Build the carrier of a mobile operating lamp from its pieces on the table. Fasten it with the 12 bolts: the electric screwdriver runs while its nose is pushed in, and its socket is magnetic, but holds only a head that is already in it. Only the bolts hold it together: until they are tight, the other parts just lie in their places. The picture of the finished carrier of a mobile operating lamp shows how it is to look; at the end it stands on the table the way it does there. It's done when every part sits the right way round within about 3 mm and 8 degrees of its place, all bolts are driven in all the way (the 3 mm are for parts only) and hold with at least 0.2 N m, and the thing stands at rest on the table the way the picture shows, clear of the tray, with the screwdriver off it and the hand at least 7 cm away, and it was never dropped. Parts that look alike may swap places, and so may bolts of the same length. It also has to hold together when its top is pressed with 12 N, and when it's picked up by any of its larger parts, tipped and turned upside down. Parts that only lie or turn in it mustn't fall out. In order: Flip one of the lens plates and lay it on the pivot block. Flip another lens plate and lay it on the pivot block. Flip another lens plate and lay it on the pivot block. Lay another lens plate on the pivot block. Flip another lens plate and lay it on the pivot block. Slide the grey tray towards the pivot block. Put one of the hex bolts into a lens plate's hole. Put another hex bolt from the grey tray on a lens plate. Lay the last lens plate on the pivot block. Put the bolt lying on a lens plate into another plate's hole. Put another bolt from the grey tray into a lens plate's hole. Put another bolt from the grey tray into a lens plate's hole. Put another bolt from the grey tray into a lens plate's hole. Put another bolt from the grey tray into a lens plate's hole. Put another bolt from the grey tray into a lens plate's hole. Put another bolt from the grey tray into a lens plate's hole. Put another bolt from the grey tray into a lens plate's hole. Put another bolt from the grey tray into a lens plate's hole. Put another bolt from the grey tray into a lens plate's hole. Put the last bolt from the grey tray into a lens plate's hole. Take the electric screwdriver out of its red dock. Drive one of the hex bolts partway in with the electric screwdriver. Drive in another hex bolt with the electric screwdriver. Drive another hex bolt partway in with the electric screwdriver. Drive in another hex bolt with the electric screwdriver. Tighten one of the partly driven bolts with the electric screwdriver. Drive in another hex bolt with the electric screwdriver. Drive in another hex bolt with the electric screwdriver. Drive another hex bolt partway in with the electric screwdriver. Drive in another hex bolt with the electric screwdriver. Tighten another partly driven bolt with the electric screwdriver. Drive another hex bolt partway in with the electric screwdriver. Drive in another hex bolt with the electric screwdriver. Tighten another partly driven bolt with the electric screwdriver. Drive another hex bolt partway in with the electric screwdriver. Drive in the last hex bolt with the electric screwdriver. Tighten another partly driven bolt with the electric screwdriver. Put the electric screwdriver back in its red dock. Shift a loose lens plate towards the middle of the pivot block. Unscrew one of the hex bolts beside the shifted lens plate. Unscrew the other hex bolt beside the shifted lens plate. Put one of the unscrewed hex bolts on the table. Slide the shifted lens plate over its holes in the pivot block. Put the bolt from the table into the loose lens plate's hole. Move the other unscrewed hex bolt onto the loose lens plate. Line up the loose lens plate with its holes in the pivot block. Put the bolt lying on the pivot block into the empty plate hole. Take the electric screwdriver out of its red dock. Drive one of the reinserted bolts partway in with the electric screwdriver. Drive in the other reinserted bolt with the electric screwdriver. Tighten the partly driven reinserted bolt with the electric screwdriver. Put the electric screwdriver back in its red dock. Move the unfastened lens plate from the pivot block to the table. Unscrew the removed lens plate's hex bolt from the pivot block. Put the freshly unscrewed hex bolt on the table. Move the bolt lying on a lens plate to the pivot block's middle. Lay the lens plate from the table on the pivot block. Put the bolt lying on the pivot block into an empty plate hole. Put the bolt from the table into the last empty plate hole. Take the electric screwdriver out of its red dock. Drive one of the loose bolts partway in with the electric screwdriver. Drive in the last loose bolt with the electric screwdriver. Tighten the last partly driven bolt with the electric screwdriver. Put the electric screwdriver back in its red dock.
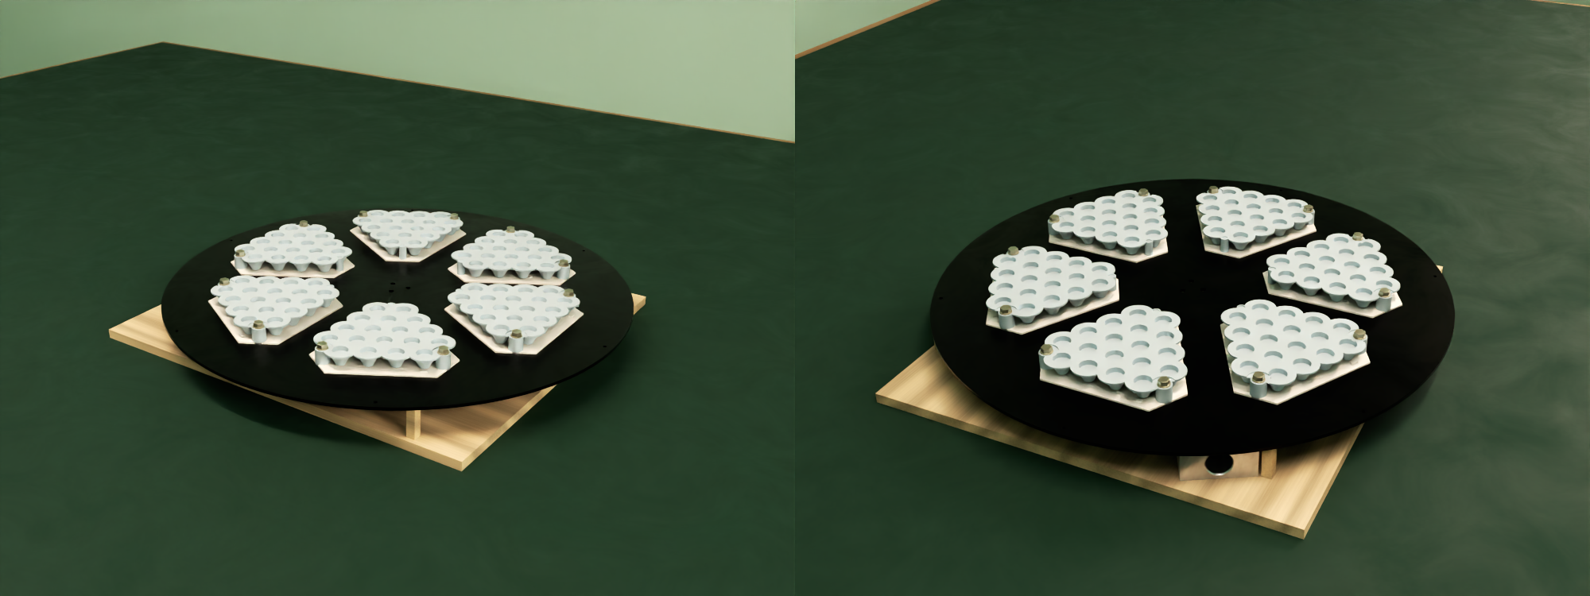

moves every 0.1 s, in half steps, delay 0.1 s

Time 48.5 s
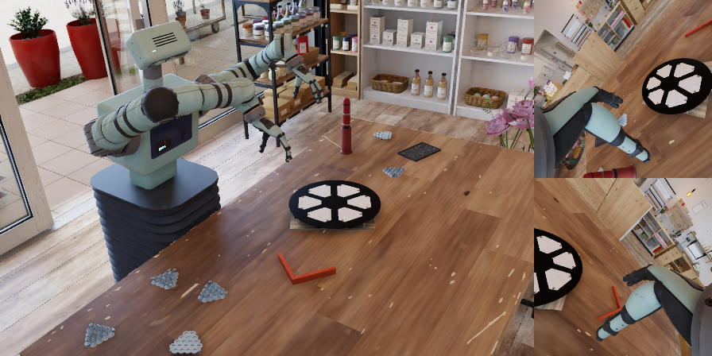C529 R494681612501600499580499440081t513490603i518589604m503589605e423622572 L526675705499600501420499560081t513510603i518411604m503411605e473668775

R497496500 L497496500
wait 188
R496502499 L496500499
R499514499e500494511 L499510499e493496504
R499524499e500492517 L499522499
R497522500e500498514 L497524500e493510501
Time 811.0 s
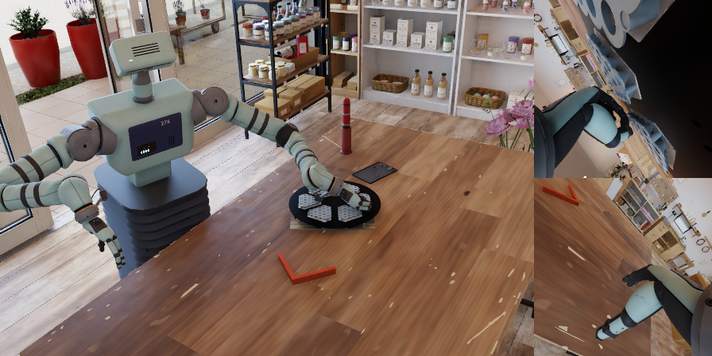C529 R380717547502600499571498429081t513489603i518587605m503589605e291683579 L568743632580543541460487591000t515466590i516454591m506463557e505711708

hold
Lt500501500i500499500m500500502
Lt500501500m500501503
L497496503m500501503
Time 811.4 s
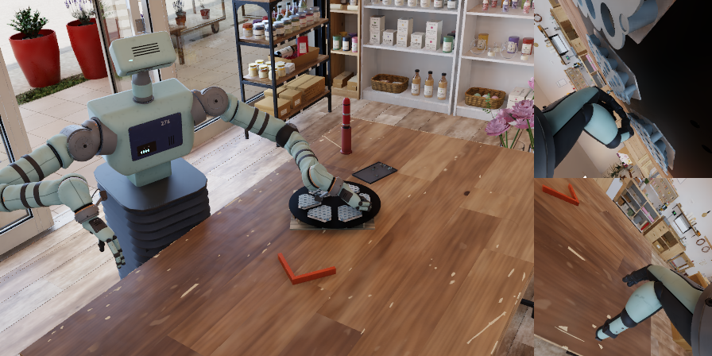C529 R380717547502600499571498429081t513489603i518587605m503589605e291683580 L568743632580543541460487591000t515467590i516453591m506464559e505711708

Lm500500503
Lt499503500i499497500
L499494501t499505500i499495500
Lm500499501
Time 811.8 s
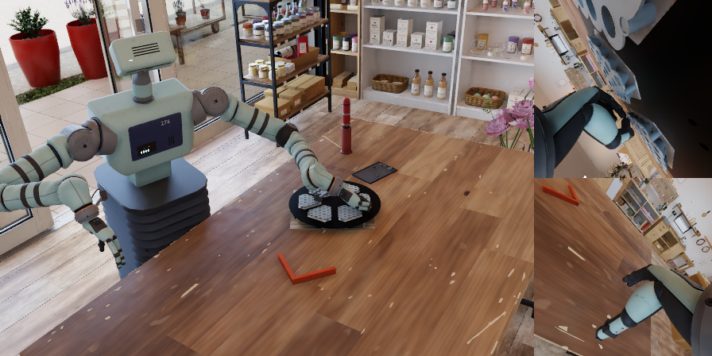C529 R380717547502600499571498429081t513489603i518587605m503589605e291683580 L568743632580543541460487591000t515470590i515451591m506464561e505711708

Lt500503500
hold
L497496500
L494494497
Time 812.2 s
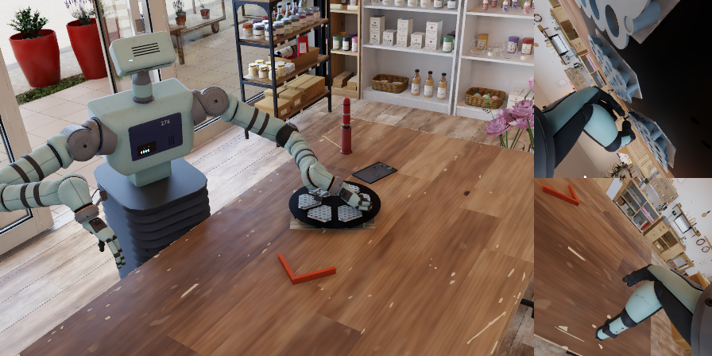C529 R380717547502600499571498429081t513489603i518587605m503589605e291683580 L568743632580543541460487591004t515473590i515448591m506463562e505711708

L490486496
L487476496
L486460494
L486442494499498501500t500501500i500499500
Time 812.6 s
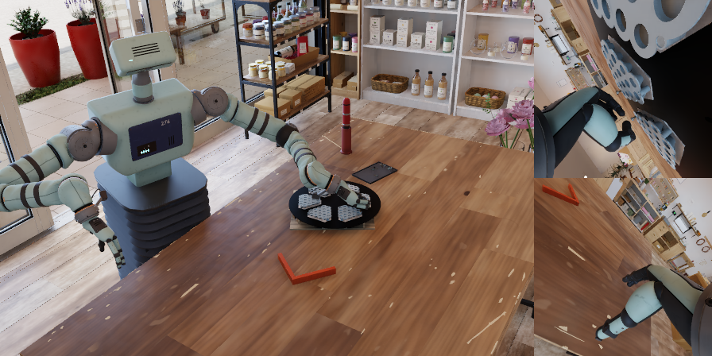C529 R380717547502600499571498429081t513489603i518587605m503589605e291683579 L565738630580543541461487591004t515473590i515448591m506463562e505711707

L490444496494492506500
L496458496491486511500
L501476499489480517500e502498470
L506488500486476520500
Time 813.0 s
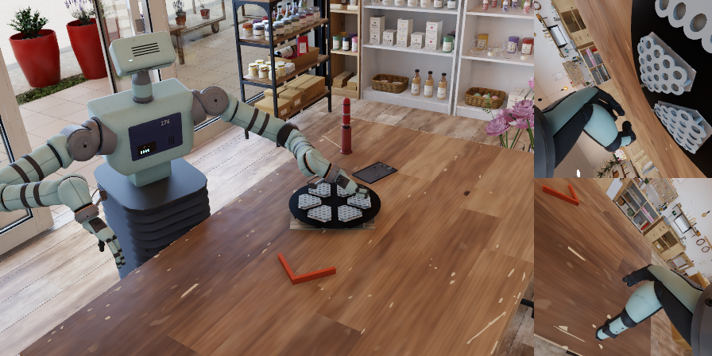C529 R380717547502600499571498429081t513489603i518587605m503589605e291683579 L565729630572552546453489587006t515473590i515447591m506463562e506710704

L508494500483474520500
L508494500483474522500
L508494500483474522500
L511494500484474521500
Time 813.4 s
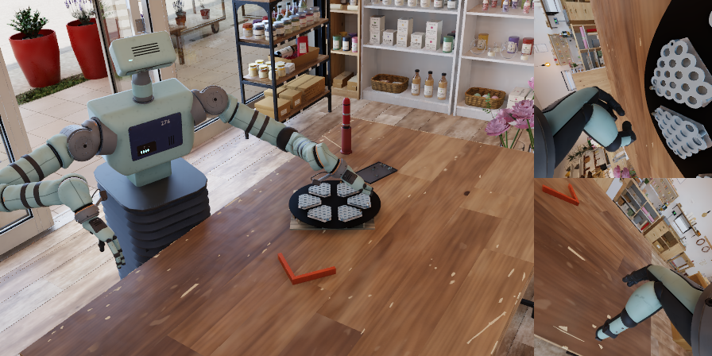C529 R380717547502600499571498429081t513489603i518587605m503589605e291683580 L567729630552569550438491578006t515473590i515447591m506463562e505711696

L511496503483476520500
L510494502481476518500
L508490500479474515500
L507490501477474514500
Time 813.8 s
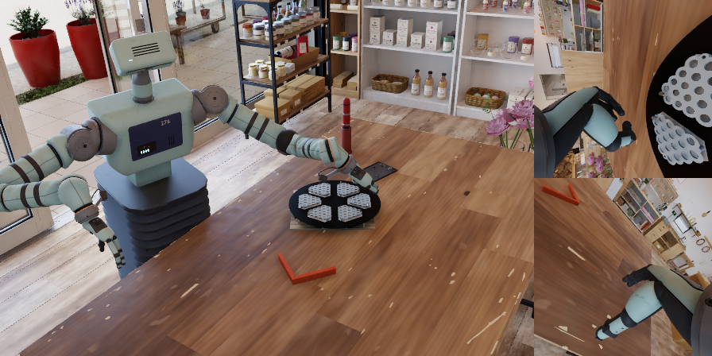C529 R380717547502600499571498429081t513489603i518587605m503589605e291683580 L569729630531583547425491565006t515473590i515447591m506463562e504710690

L507488501477476514500
L508488503476476512500
L507488504476474512500
L507488504476474512500
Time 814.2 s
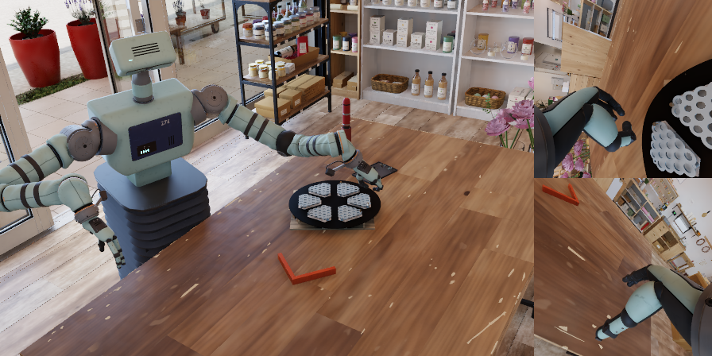C529 R380717547502600499571498429081t513489603i518587605m503589605e291683580 L571727630514593535414494551006t515473590i515447591m506463562e504709686

L508490503477476511500
L507492504477476511500
L506496506474474508500
L506500506474474505500
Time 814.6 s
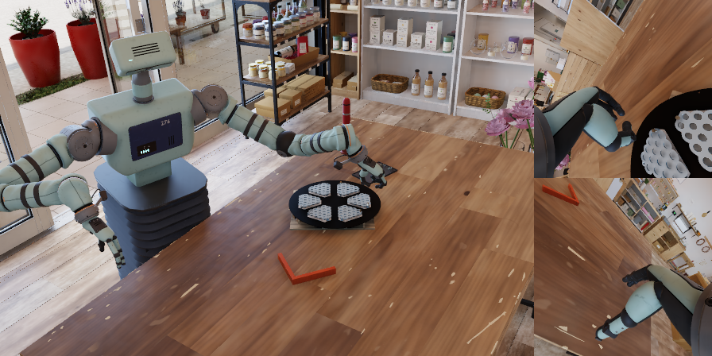C529 R380717547502600499571498429081t513489603i518587605m503589605e291683580 L572726631500598518406494534006t515473590i515447591m506463562e504709685

L506502506473474504500
L504504504473476504500
L506504503473476504500e497510511
L507504504475474503500
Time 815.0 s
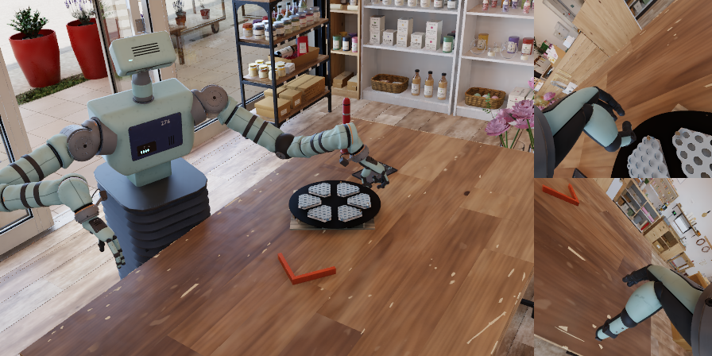C529 R380717547502600499571498429081t513489603i518587605m503589605e291683580 L573728631495600497401496516006t515473590i515447591m506463562e503712687

L506506506475474503500
L504506504475478503500
L503504503479482501500
L500502503487488501500
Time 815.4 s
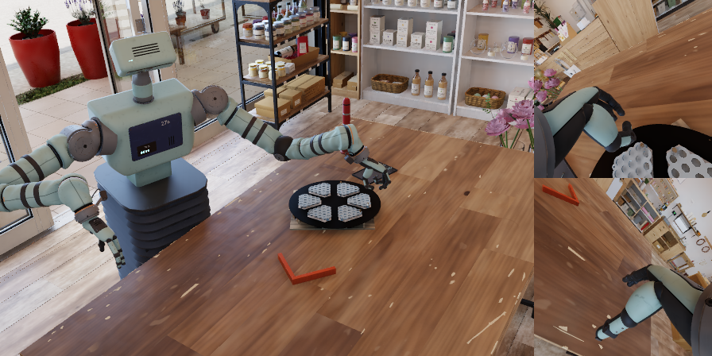C529 R380717547502600499571498429081t513489603i518587605m503589605e291683580 L575730632496597478400496500006t515473590i515447591m506463562e501715688

L500498503494494500500
hold
hold
hold
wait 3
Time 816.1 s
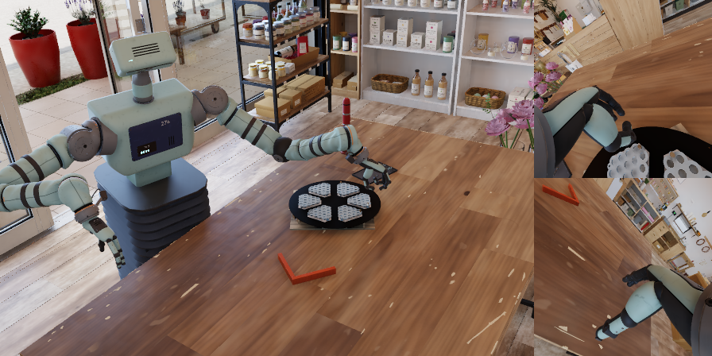C529 R380717547502600499571498429081t513489603i518587605m503589605e291683580 L575730632496597475400496497006t515473590i515447591m506463562e500716689

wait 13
B500500501
B500501510
B499504525
B498507541
B497509553
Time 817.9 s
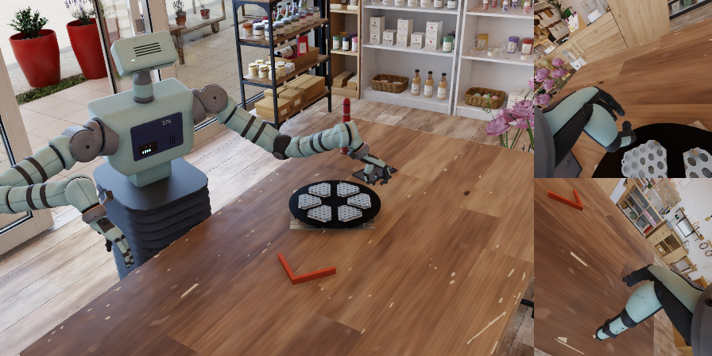C529 R391717549502600499576498435081t513489603i518587605m503589605e300683575 L579730647498597475401496490006t515473590i515447591m506463562e501716699

B497510561
B497510563
B497509558
B497507547
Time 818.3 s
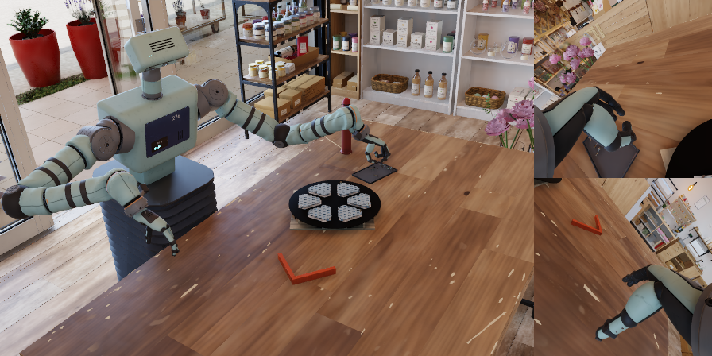C529 R419717557502600499586498450081t513489603i518587605m503589605e324683565 L585731689503597475404495472006t515473590i515447591m506463562e499716725

B498505533
B500502516
hold
hold
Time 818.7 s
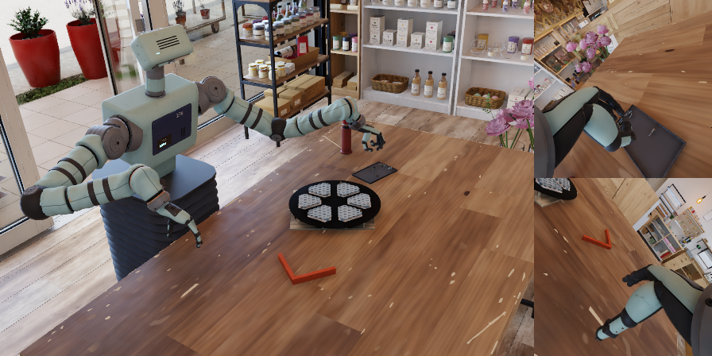C529 R427717561502600499589498455081t513489603i518587605m503589605e332683563 L586730703504597475406495466006t515473590i515447591m506463562e497716733

hold
hold
hold
hold
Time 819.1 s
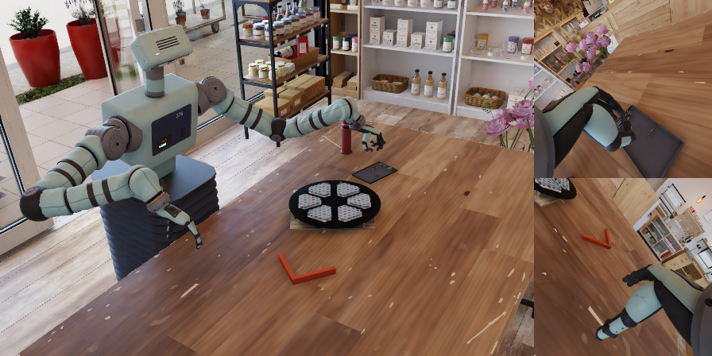C529 R427717561502600499589498455081t513489603i518587605m503589605e332683563 L585730702504597475406496466006t515473590i515447591m506463562e497716733

hold
hold
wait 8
L499498501
L497510500
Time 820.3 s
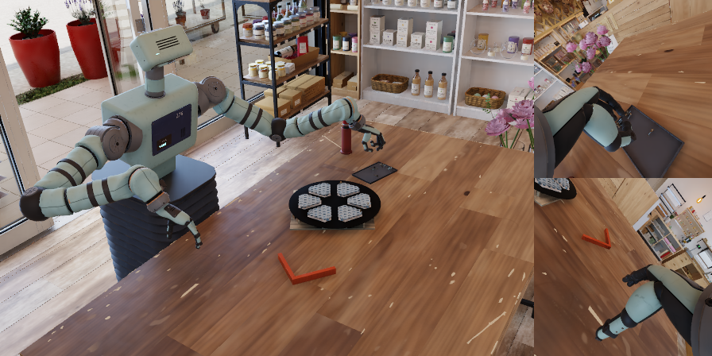C529 R427717561502600499589498455081t513489603i518587605m503589605e332683563 L585730702504597475406496466006t515473590i515447591m506463562e497716733

L499526499
L499548496
L500566494500502500500
L500560494499502499500
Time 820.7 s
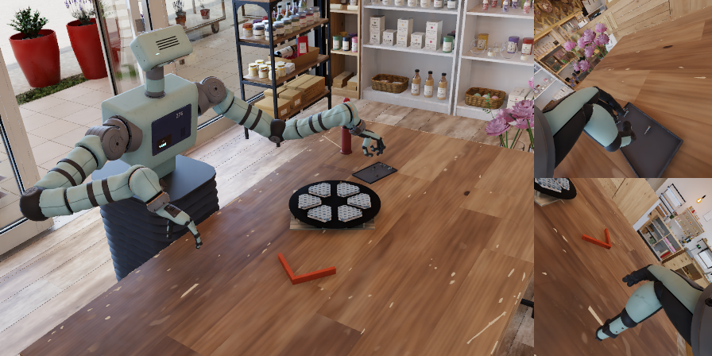C529 R427717561502600499589498455081t513489603i518587605m503589605e332683563 L586739701504597475406495466006t515473590i515447591m506463562e495719733

L500544497
L500524500
hold
hold
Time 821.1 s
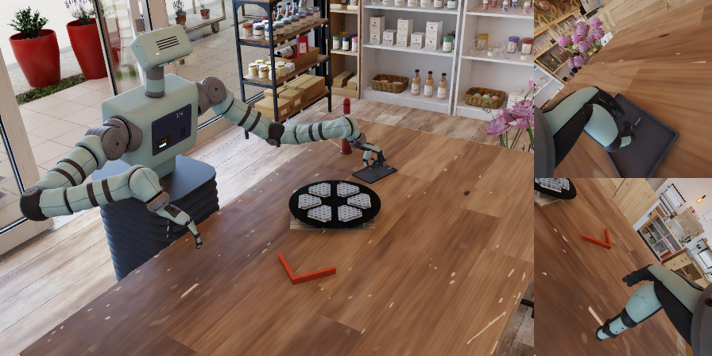C529 R427717561502600499589498455081t513489603i518587605m503589605e332683563 L586748701504597475406496467006t515473590i515447591m506463562e494720733

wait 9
L500498500
L500500500
L500502497
L497504494500498500500
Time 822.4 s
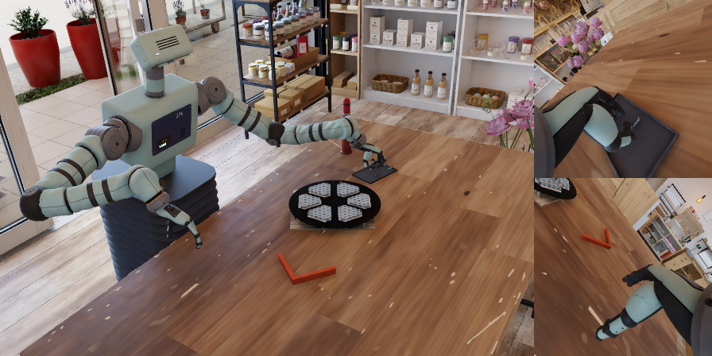C529 R427717561502600499589498455081t513489603i518587605m503589605e332683563 L586748700504597475406496467006t515473590i515447591m506463562e494720733

L497504494
L500504494500498500500
L500504494500496500500
L499506496
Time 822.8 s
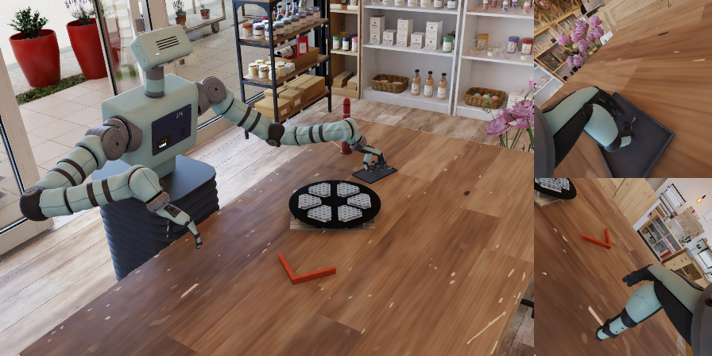C529 R427717561502600499589498455081t513489603i518587605m503589605e332683563 L586750699505597475406496465006t515473590i515447591m506463562e494720731

L499506496
L500504497500498500500
L499506499
L497508500
